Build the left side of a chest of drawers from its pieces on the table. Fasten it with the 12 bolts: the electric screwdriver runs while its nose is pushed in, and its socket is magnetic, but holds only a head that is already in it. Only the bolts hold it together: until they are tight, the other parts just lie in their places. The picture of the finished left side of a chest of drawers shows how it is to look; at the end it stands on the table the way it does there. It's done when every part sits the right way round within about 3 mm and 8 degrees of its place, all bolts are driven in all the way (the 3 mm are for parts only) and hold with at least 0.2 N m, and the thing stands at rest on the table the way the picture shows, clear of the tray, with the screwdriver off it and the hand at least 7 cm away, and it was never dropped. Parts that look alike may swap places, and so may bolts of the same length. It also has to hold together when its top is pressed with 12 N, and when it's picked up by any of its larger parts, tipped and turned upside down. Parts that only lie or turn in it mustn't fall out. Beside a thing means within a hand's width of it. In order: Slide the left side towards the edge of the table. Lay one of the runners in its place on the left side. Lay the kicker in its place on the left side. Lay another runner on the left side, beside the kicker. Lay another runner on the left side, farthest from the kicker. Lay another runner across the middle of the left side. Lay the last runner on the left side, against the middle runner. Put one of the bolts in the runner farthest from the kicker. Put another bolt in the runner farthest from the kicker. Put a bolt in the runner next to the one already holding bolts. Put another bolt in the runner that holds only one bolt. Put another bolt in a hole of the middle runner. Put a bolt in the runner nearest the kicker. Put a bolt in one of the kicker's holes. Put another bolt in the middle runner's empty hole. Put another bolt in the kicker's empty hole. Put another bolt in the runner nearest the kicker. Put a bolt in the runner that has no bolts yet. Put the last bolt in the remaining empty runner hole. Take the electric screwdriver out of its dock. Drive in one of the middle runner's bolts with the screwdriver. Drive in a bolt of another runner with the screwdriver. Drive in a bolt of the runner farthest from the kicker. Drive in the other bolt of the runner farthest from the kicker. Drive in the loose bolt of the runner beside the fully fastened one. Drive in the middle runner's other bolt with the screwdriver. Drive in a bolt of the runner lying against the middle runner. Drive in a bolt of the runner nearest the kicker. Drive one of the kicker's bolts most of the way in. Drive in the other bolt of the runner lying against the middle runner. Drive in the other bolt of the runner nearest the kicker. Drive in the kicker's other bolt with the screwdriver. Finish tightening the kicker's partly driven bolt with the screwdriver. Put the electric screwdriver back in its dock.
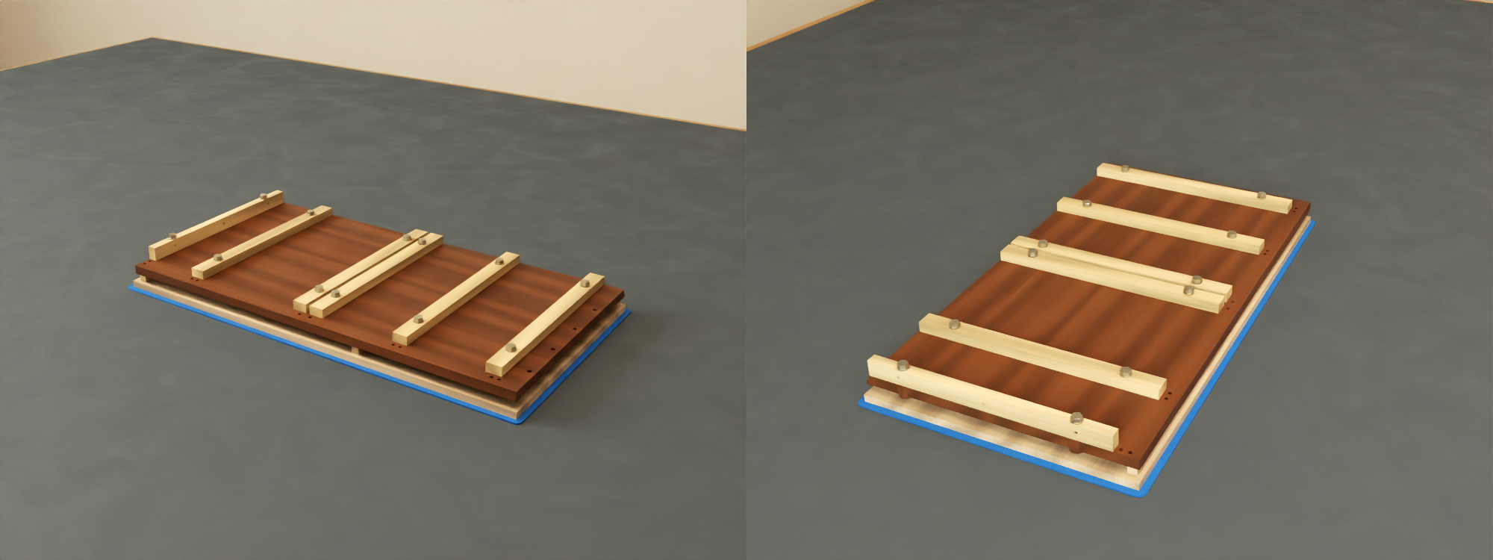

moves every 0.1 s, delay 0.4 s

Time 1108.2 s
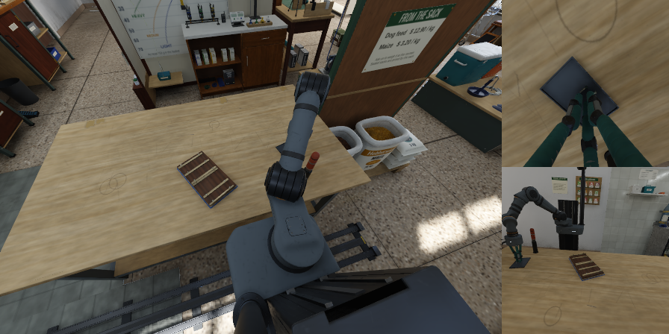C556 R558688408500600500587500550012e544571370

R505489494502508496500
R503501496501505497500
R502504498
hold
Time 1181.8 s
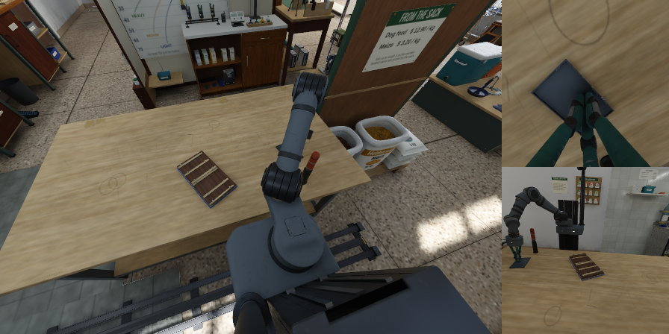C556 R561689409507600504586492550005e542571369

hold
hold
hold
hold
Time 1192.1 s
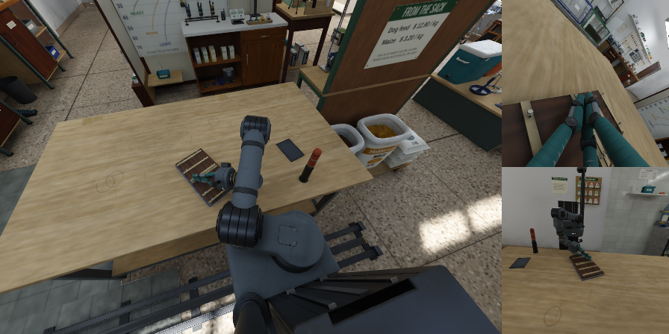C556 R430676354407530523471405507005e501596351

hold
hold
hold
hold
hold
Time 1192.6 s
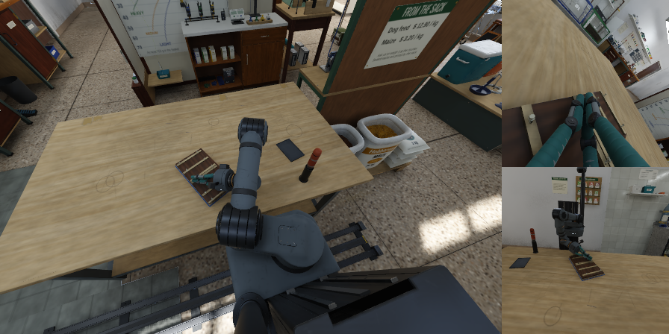C556 R430676354407530523471405507005e500597351

hold
hold
hold
hold
hold
hold
hold
hold
hold
hold
hold
hold
hold
hold
hold
hold
hold
hold
hold
R501500500
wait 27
R500502500
R500504500
R500505500
R500504500
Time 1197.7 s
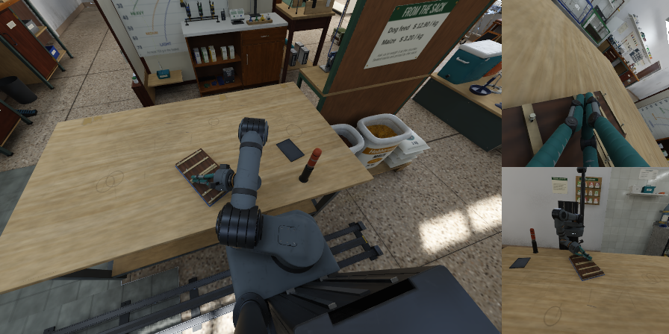C556 R430676354407530523471405507005e500597351

hold
hold
R500500500500500500500
hold
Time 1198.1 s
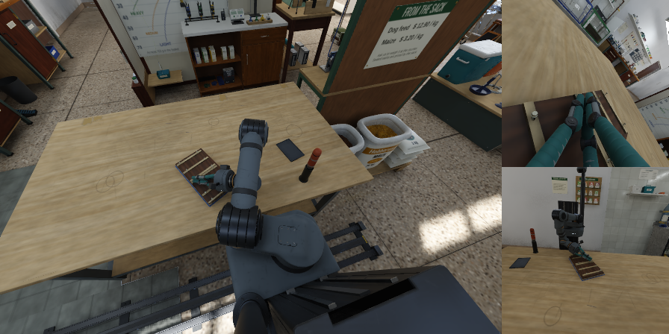C556 R430678354407529523472404507005e500599351

hold
hold
hold
hold
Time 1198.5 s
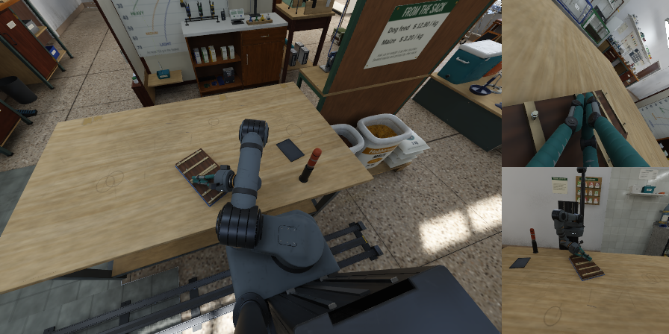C556 R430678354407529523472404507005e501599351

hold
hold
hold
hold
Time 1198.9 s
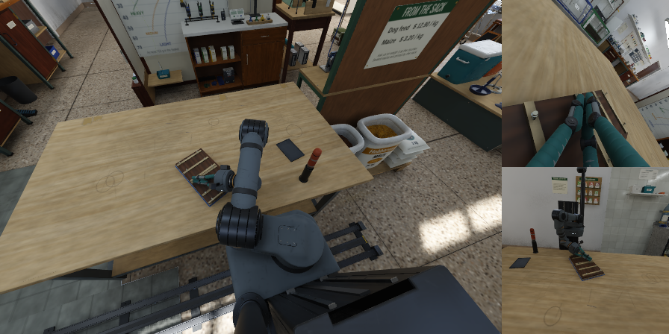C556 R430678354407529523472404507005e501599351

hold
R500500500500500500514
R500499500500500500503
R500499500500500500507
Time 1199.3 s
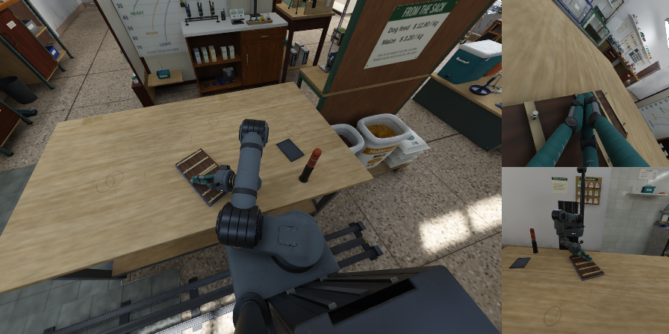C556 R430678354407529523472404507005e501599351

R499499500
hold
hold
hold
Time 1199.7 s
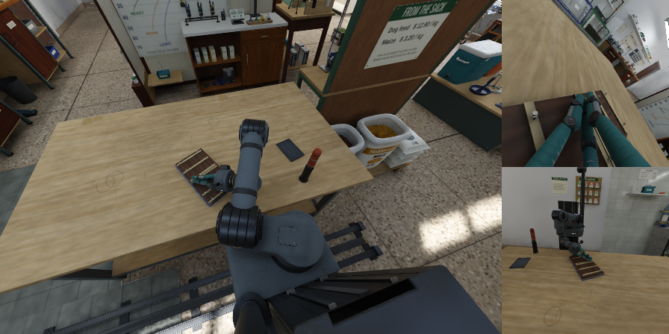C556 R430678354407529523472404507009e501599351

R500499500
hold
R500499500500500500504
R501498500
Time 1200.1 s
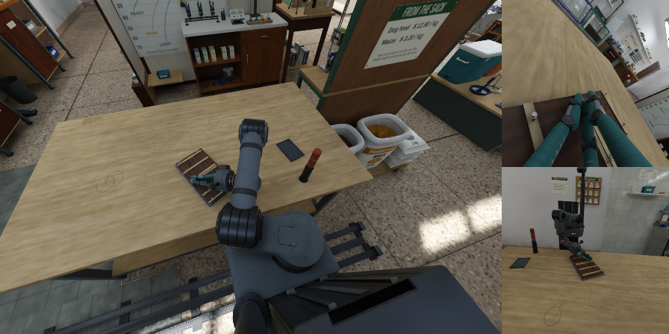C556 R430677354407529523472404507013e500598351

R505495499
R508491499500500500497
R506482499
R502479499
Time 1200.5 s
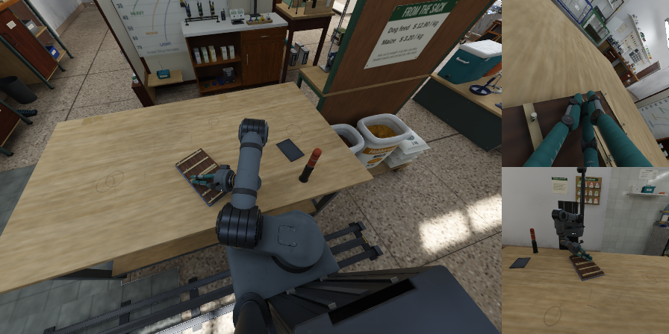C556 R430677354407529523472404507017e500598351

R500486499
hold
hold
hold
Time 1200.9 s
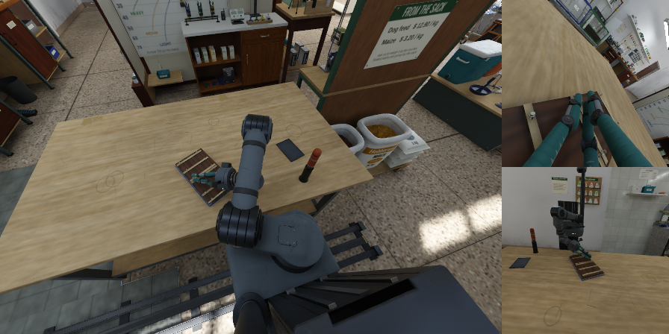C556 R432669353407530523471405507014e503591350

hold
hold
hold
hold
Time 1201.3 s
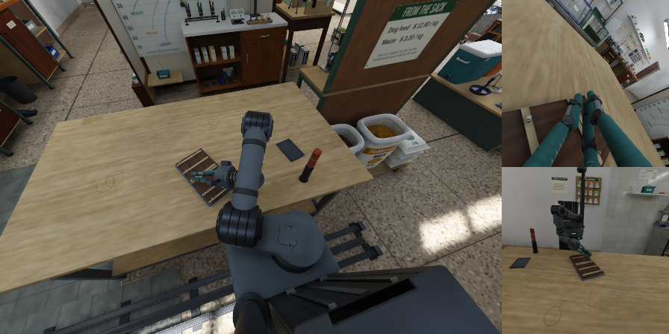C556 R432669353407529523472404507014e503590349

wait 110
R500499500
R500495500
R500488500e500488500
R500481500
R500475500e500476501
R500472500e501472503
R500468500e501469502
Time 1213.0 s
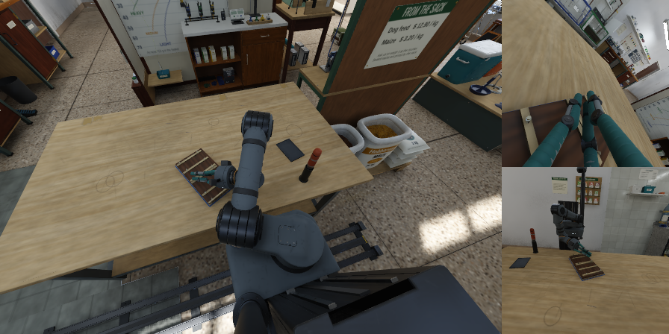C556 R432667353407529523471404507014e503588349

R500468500e501468501
R500468500e500469501
R500471500e501472501
R500476500
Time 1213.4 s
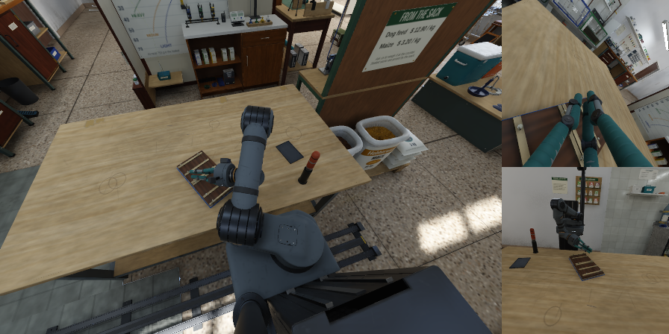C556 R432663353407530523471404507014e503584349

R500482500e500483501
R499489500
R500495501
hold
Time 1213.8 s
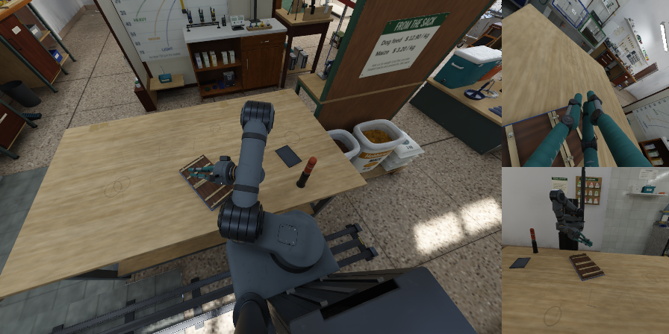C556 R432660353407530523471405507014e503579349

hold
hold
hold
hold
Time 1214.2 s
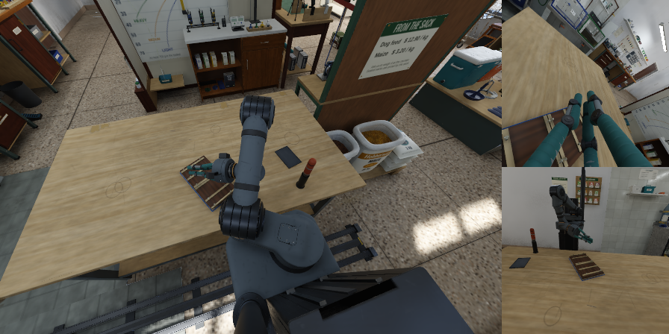C556 R432656353407530523471404507014e503576349

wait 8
R500499500500500500540
R500492500500500500540e499490492
R502483500500500500539e499480483
R508475499e504470474
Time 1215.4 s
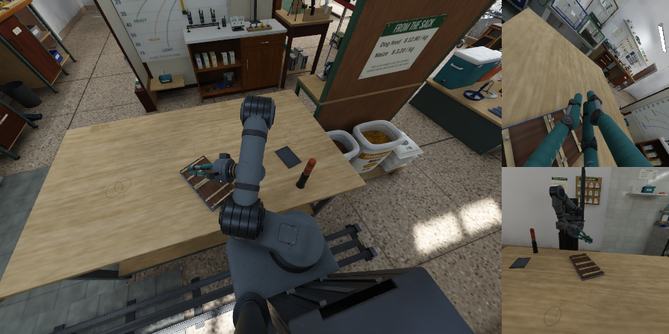C556 R432656353407529523472404507014e503577349

R517469500498501499500
R528471501493502495500
R538478502487503490500e507454450
R544485503483505487500e501459447
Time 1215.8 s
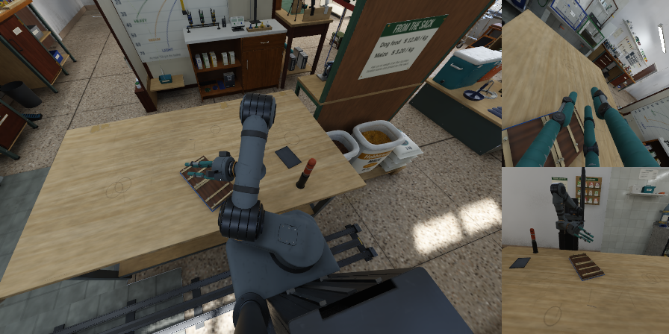C556 R435647353407530523471405507048e504568342

R547490504480508485500e495468450
R549494504478511484500e491478457
R550495504478513483500
R550496503479514484500
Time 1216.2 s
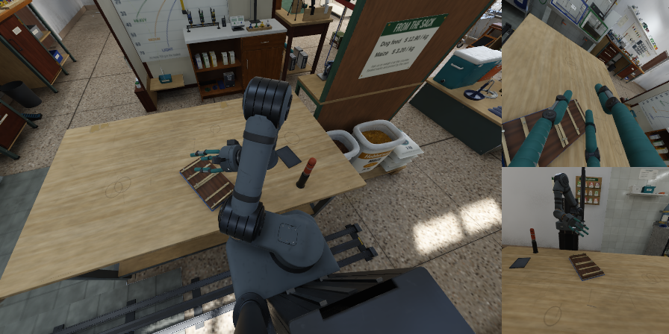C556 R449639354413545521460412524056e506549321

R551496503479516485500
R553497502479518485500
R553498502480520485500
R551497502482521486500
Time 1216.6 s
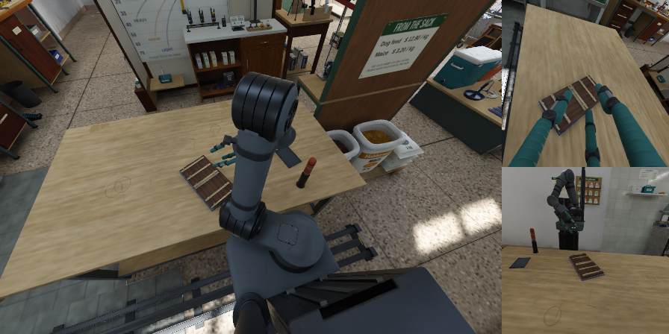C556 R473635355433572517450439561056e503541306

R550496502483523487500
R551496502484524487500
R552497502485525487500
R553499502487526488500
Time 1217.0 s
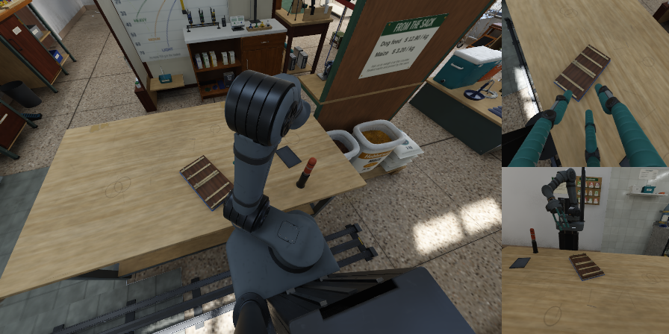C556 R495634356454588512464469588056e502539304

R552501502489528489500
R552501502490529490500
R551500502491529490500
R551500503493529491500
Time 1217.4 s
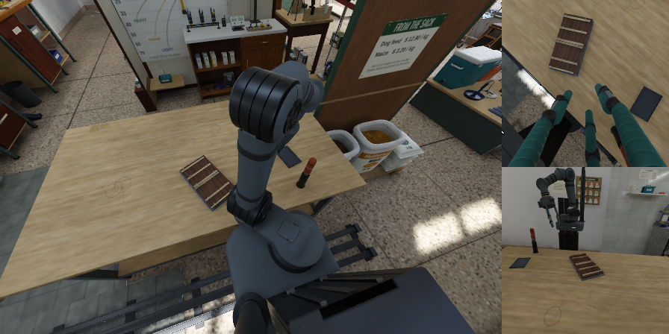C556 R514632356472596507492490599056e504539306

R549500503494529491500
R549500502495529492500
R549501502497528493500
R546503502498524494500
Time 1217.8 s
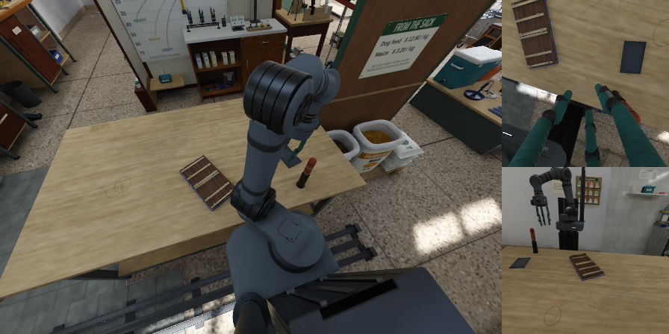C556 R536632357487599503534501594056e510540312

R541505502499518496500
R530508502500510497500
R520511501
R509508500500500499500
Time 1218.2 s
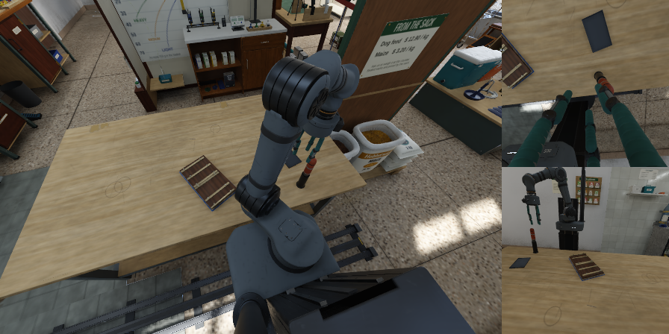C556 R557633358498600500569501572056e519541318

hold
hold
hold
hold
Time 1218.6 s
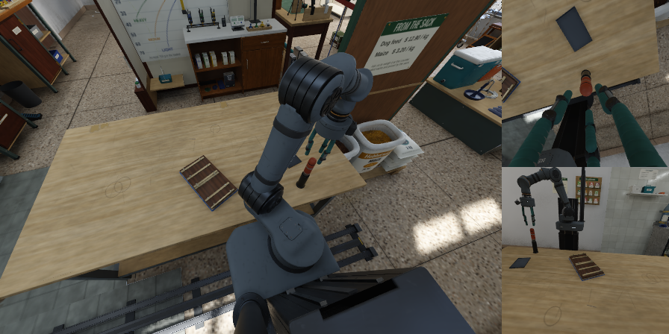C556 R567637358500600500575500566056e525543322

hold
hold
hold
hold
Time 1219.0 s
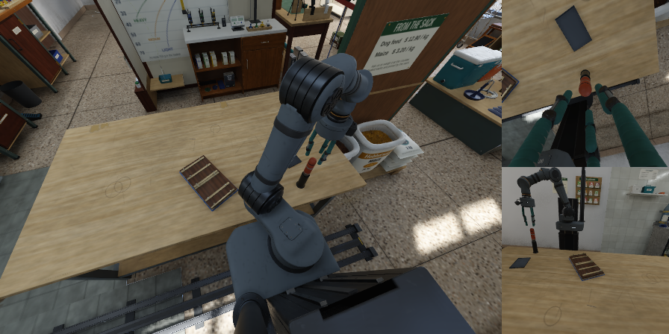C556 R566636358500600500575500566056e525543322

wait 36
R500503501
R500509501
R500515501
R499520500
R499524500
R500526501
R500528501e507511506
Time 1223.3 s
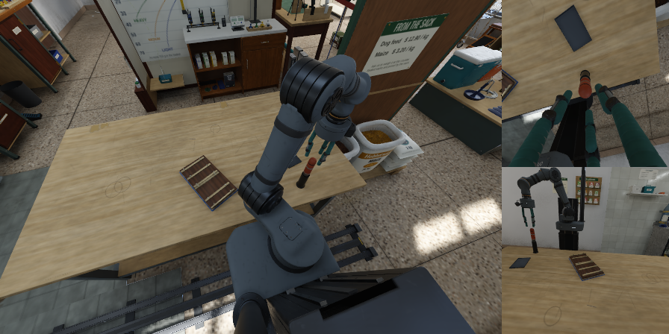C556 R566640359500600500575500566056e526544323

R500528500
R500527500
R499525500
R500521499
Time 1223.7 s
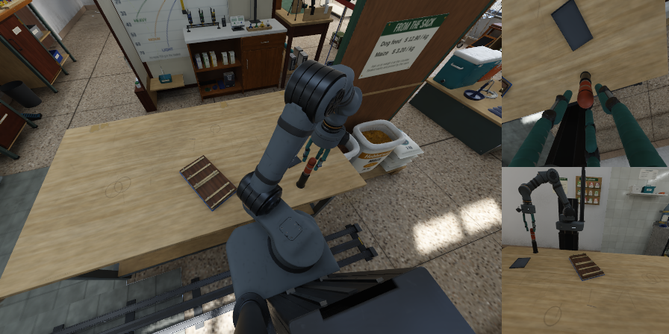C556 R566650359500600500575500566056e529546325

R500515499
R500508500
R499503500
hold
